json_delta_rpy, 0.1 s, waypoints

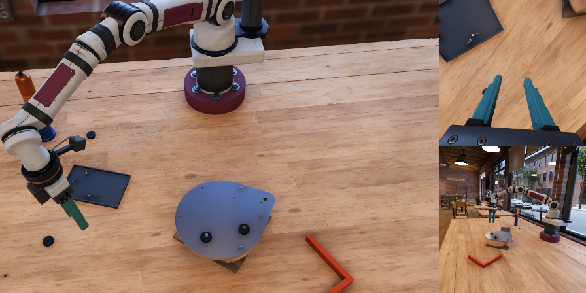R 422 -339 89, 9 18 -98, 79 58 18, 40. Camera 985 -111 954, -64 8 -77, 12 99 0

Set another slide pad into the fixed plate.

{"arm": {"position": {"x": 1.2, "y": -70.7, "z": -35.0}, "rotation": {"roll": -17.2, "pitch": -2.2, "yaw": 6.8}}}
